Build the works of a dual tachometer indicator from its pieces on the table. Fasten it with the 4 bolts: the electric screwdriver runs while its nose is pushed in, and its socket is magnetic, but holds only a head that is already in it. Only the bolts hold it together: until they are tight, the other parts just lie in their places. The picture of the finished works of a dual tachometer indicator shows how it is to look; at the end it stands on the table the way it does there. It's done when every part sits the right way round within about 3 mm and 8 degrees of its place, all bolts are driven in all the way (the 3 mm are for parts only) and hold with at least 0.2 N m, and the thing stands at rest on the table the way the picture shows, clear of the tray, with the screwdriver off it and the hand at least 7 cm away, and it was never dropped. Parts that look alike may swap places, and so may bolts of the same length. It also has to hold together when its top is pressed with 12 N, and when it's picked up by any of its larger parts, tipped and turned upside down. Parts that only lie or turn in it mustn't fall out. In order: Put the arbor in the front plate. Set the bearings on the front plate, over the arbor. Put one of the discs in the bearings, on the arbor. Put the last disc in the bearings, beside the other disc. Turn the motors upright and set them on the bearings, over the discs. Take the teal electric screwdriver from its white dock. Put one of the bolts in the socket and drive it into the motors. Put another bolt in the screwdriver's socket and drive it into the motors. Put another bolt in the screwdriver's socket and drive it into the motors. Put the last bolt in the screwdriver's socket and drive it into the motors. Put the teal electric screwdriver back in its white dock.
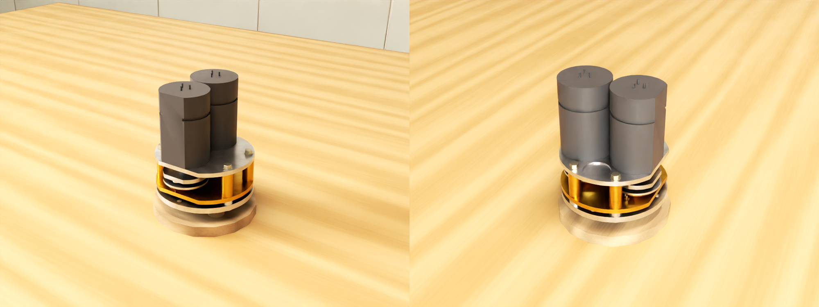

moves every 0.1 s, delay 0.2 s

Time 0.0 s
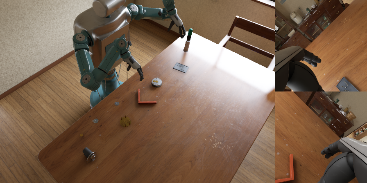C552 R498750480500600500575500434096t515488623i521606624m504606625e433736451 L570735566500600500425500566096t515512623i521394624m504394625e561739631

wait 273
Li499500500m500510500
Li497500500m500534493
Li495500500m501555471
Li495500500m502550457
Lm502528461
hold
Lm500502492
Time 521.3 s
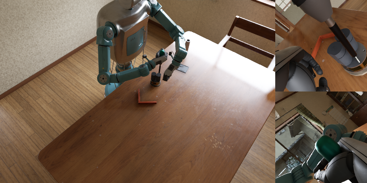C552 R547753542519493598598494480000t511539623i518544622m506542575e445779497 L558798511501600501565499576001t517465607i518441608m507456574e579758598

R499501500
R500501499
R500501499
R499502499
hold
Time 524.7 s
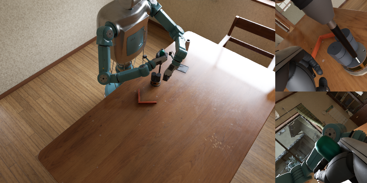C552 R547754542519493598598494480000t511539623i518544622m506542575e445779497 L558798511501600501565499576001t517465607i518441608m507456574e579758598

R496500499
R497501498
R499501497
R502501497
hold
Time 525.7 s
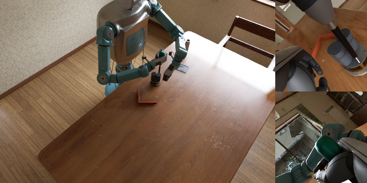C552 R547755541519492598598494480000t511539623i518544622m506542575e444780498 L558798511501600501565499576001t517465607i518441608m507456574e579758598

Re507521528
hold
hold
hold
R501500501
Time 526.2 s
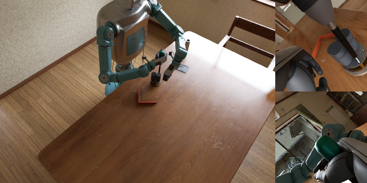C552 R547755542519492598598494480000t511539623i518544622m506542575e446785505 L558798511501600501565499576001t517465607i518441608m507456574e579758598

R501500502
hold
R500501500
hold
R500502500
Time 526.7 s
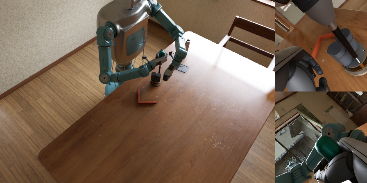C552 R547755542519492598598494480000t511539623i518544622m506542575e446785505 L558798511501600501565499576001t517465607i518441608m507456574e579758598

R500502500
R500502500
hold
hold
hold
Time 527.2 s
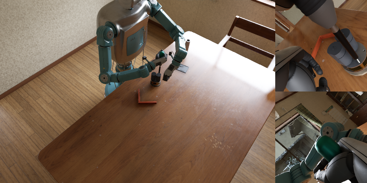C552 R547756542519492598598494480000t511539623i518544622m506542575e446786506 L558798511501600501565499576001t517465607i518441608m507456574e579758598

hold
hold
hold
hold
hold
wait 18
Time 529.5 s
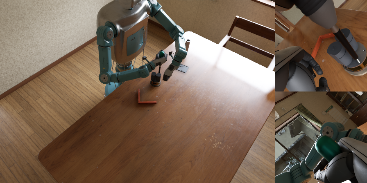C552 R547756542519492598598494480000t511539623i518544622m506542575e446786506 L558798511501600501565499576001t517465607i518441608m507456574e579758598

R500500500
R500502501
R500503501
R500504501
R500505500
R500505500
R500505500
R500505500
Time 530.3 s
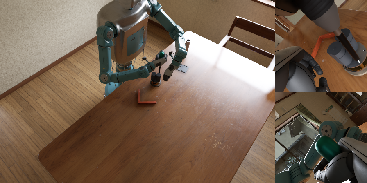C552 R547758542519492598598494480000t511540623i518544622m506542575e445786507 L558798511501600501565499576001t517465607i518441608m507456574e579758598

R499505500
R499505500
R500505500
R500505499
R500504499
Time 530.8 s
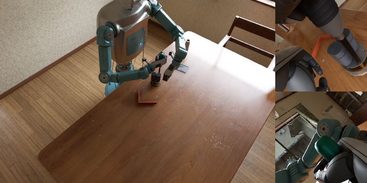C552 R547760542520493598598493480000t511540623i518544622m506542575e445787508 L558798511501600501565499576001t517465607i518441608m507456574e579758598

hold
R500503500
hold
hold
R500503500
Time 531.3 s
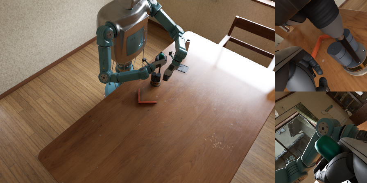C552 R547761542519494598598493480000t511540623i518544622m506542575e445787508 L558798511501600501565499576001t517465607i518441608m507456574e579758598

hold
hold
R500503500
hold
R501503500
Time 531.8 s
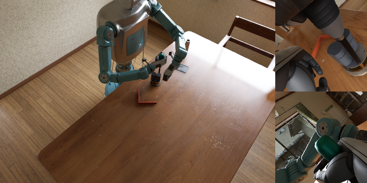C552 R547761542519494598598493480000t511540623i518544622m506542575e445787508 L558798511501600501565499576001t517465607i518441608m507456574e579758598

hold
hold
R500503500
hold
R500504500
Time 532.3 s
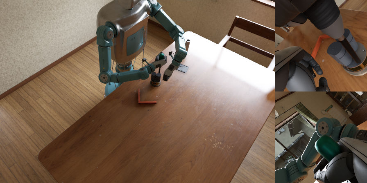C552 R547761542519494598598493480000t511540623i518544622m506542575e445787508 L558798511501600501565499576001t517465607i518441608m507456574e579758598

hold
hold
hold
hold
R500504500
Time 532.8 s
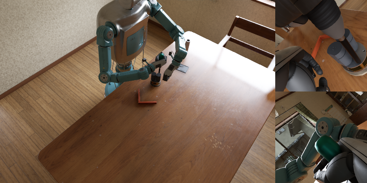C552 R547762542519494598598493480000t511540623i518544622m506542575e445787508 L558798511501600501565499576001t517465607i518441608m507456574e579758598

hold
R500503499
R500503499
hold
hold
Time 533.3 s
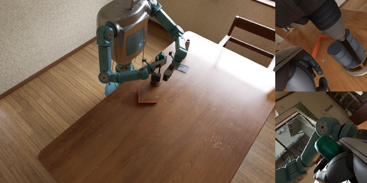C552 R547762542519494598598493480000t511540623i518544622m506542575e445787508 L558798511501600501565499576001t517465607i518441608m507456574e579758598

R500504500
hold
hold
hold
R501503500
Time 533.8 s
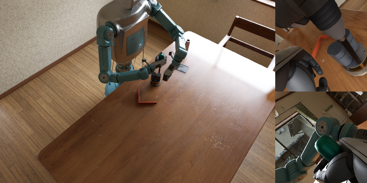C552 R547762542519494598598493480000t511540623i518544622m506542575e445787508 L558798511501600501565499576001t517465607i518441608m507456574e579758598

hold
hold
hold
R501503499
hold
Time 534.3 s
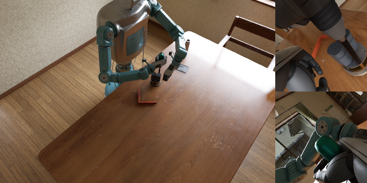C552 R547762542519494598598493480000t511540623i518544622m506542575e445787508 L558798511501600501565499576001t517465607i518441608m507456574e579758598

hold
R500503500
R500504500
hold
hold
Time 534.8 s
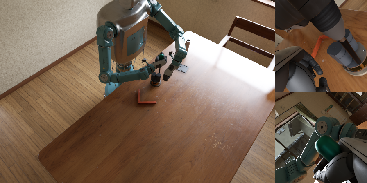C552 R547762542519494598598493480000t511540623i518544622m506542575e445787508 L558798511501600501565499576001t517465607i518441608m507456574e579758598

hold
hold
hold
hold
R500503499
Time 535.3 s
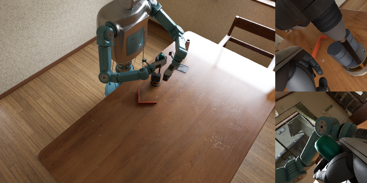C552 R547763542519494598598493480000t511540623i518544622m506542575e445787508 L558798511501600501565499576001t517465607i518441608m507456574e579758598

hold
hold
R500504500
hold
hold
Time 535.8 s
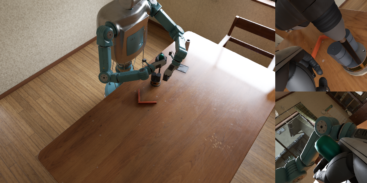C552 R547763542519494598598493480000t511540623i518544622m506542575e445787508 L558798511501600501565499576001t517465607i518441608m507456574e579758598

hold
hold
hold
hold
R500503499m501500496
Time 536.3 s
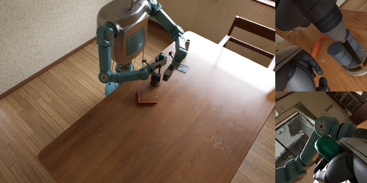C552 R547763542519494598598493480000t511540623i518544622m506542575e445787509 L558798511501600501565499576001t517465607i518441608m507456574e579758598

hold
Rt511528486
Rt510520490i503488492
hold
hold
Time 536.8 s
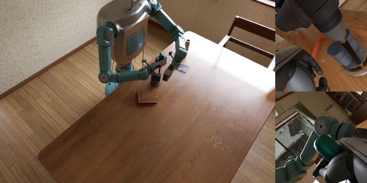C552 R547763542519493598598494480000t510551619i520536617m507540576e445787509 L558798511501600501565499576001t517465607i518441608m507456574e579758598

hold
hold
hold
hold
hold
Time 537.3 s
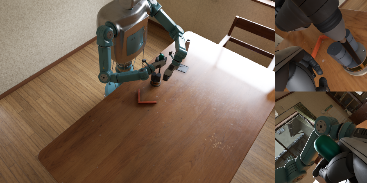C552 R547763542519493598598494480000t510550619i520536618m507540576e445787509 L558798511501600501565499576001t517465607i518441608m507456574e579758598

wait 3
Rt511520489
hold
R500501500
R500498500t511520490
R500497500
Ri503488493
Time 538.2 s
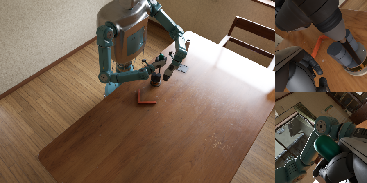C552 R547763542519493598598494480000t510551619i520536618m507540576e445787509 L558798511501600501565499576001t517465607i518441608m507456574e579758598

hold
R500500501i503488492
R500502500i503487491
R501502500m500500495
hold
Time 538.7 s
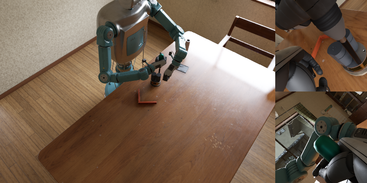C552 R547762542520492598598494480000t510550619i520536618m507540576e445788509 L558798511501600501565499576001t517465607i518441608m507456574e579758597

hold
R500502500t512521489
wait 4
Ri503489492
hold
R500502500
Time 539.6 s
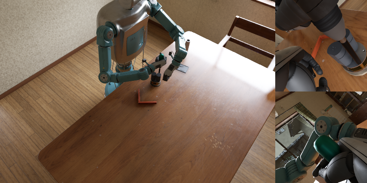C552 R547763542520493598598494480000t510550619i520536618m506540575e445787509 L558798511501600501565499576001t517465607i518441608m507456574e579758598

Ri502489494
R501503500
Ri502489493
Ri503487491
hold
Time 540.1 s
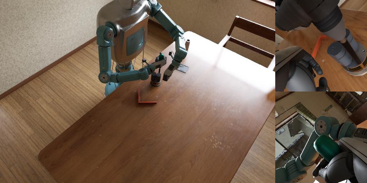C552 R547763542520493598598494480000t510550619i519537619m507540575e445788509 L558798511501600501565499576001t517465607i518441608m507456574e579758598

Rt513521489
R500503500
hold
Ri503489493
R500502499
hold
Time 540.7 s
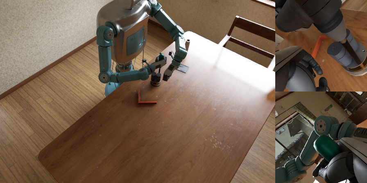C552 R547763542519494598598494480000t510550619i520536618m507540575e445787509 L558798511501600501565499576001t517465607i518441608m507456574e579758598

hold
R500503500
hold
hold
hold
R500503500
hold
hold
hold
R500503500t514521488
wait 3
R501504500
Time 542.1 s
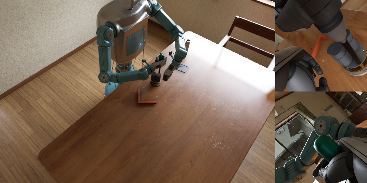C552 R547763542520494598598494480000t511550619i520536618m507540575e445788509 L558798511501600501565499576001t517465607i518441608m507456574e579758598

hold
Rt514521489
hold
hold
hold
hold
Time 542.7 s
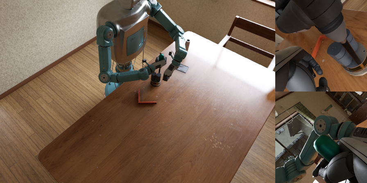C552 R547764542520494598598494480000t511550619i520536618m507540575e445788509 L558798511501600501565499576001t517465607i518441608m507456574e579758598

hold
hold
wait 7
Rt515522488
hold
hold
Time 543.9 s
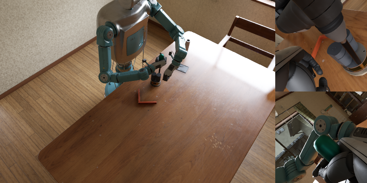C552 R547764542520494598598494480000t511550619i520536618m507540575e445788509 L558798511501600501565499576001t517465607i518441608m507456574e579758598

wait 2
R500502500
R500501499
R500500499i502489493
R500499499
hold
Ri503488492
R500503500
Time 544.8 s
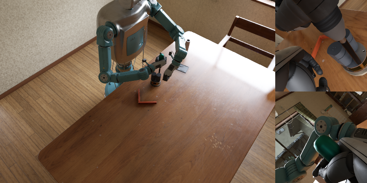C552 R547763542520493598598494480000t511550619i520536618m507540575e445787508 L558798511501600501565499576001t517465607i518441608m507456574e579758598

R500504500
R500505500i502489493
R500505499
hold
hold
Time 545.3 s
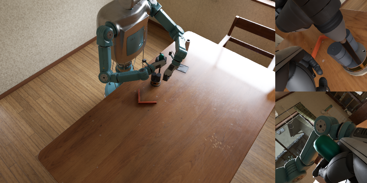C552 R547763542519493598598494480000t511550619i520536618m507540575e445788509 L558798511501600501565499576001t517465607i518441608m507456574e579758598

Ri502488492
Ri503488492
hold
Rt516522488
Ri502489493
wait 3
Ri503488492
hold
hold
Ri502489493
hold
R500502500
R500501501
R500499501
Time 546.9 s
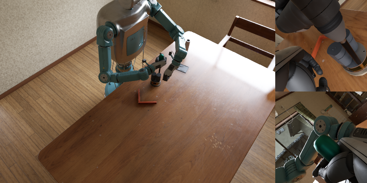C552 R547763542520494598598494480000t511550619i520536618m507540575e445788509 L558798511501600501565499576001t517465607i518441608m507456574e579758598

R500495500i503488492
R500490499
R500483499501500499500
R500477500i502489493e503493488
R500474500i502490493
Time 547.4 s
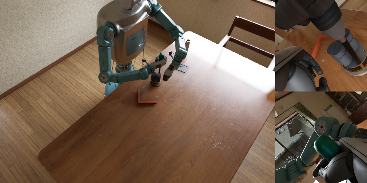C552 R547760542520493598598494480000t511550619i520536618m506540575e445787508 L558798511501600501565499576001t517465607i518441608m507456574e579758597

R499474500
R499476500i502489493
R499482501
R500489501
R500495500
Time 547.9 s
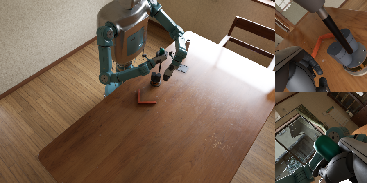C552 R547748542519492598598493480000t511550619i520536618m506540575e447783501 L558798511501600501565499576001t517465607i518441608m507456574e579758598

hold
hold
hold
hold
Rt517522487
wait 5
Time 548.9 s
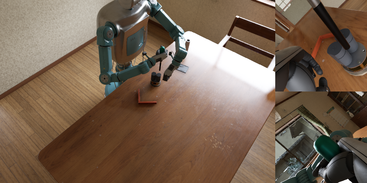C552 R547746542519492598598493480000t511550619i520536617m506540575e448783501 L558798511501600501565499576001t517465607i518441608m507456574e579758597

Rt517521488
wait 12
Ri503488492
hold
hold
Ri502490493
hold
hold
hold
Ri502490494
hold
hold
Ri502489493
hold
L500498500
L500495500
L500490500
L501484500
L502479499
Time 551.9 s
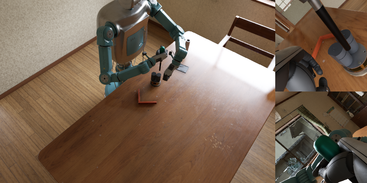C552 R547746542519492598598493480000t511551619i520536618m506540575e448783501 L558796511501600501565499576001t517465607i518441608m507456574e580757597

L503476498
L504477496
L506482494
L507488493
L507493494
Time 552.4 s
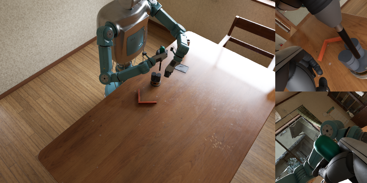C552 R547746542519492598598493480000t511551619i520536618m506540575e448783501 L560786509501600501565499576001t517465607i518441608m507456574e581752595

L505496496
Rt518522488
hold
Rt518522487
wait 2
B498503500
B492513500
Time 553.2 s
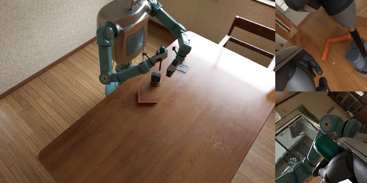C552 R547746542519492598598493480000t511551619i520536618m506540575e448783501 L562784508501600501565499576001t517465607i518441608m507456574e581750593

B484526499
B477537499
B473543499
L500500500 B475541499
B480532499
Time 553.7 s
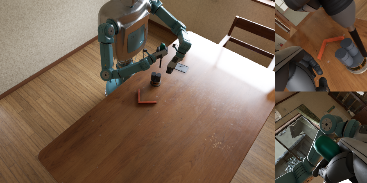C552 R549746556520492598598493480000t511551619i520536618m506540575e450783518 L564784522501600501566499575001t517465607i518441608m507456574e583750610

B488519499
hold
hold
R500500498
hold
